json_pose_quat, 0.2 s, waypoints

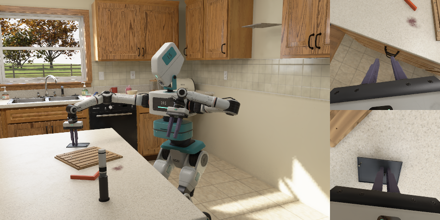R 526 -522 16, -7 -5 -100, 61 -79 -1, 11. L 419 268 171, 42 0 -91, 0 -100 0, 40. Base. Camera 1758 1255 594, -78 -60 -16, -61 79 -1
{"right": {"position": [0.526, -0.522, 0.016], "rotation": [0.010, 0.945, 0.324, -0.040], "gripper": 0.011}, "left": {"position": [0.419, 0.268, 0.171], "rotation": [0.001, 0.976, -0.002, 0.217], "gripper": 0.040}, "base": [0.000, 0.000, 0.000]}

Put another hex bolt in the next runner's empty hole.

{"right": {"position": [0.527, -0.523, 0.014], "gripper": 0.000}}
